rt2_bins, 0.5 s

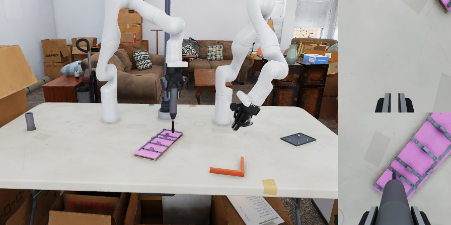R 325 52 239, -1 -1 -100, 29 -96 1, 38. L 377 348 107, -24 -40 -89, -87 -32 38, 8. Camera 1581 92 585, -94 -4 -33, -5 100 0

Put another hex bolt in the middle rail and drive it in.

0 128 128 128 128 128 128 171 106 204 130 167 127 189 227
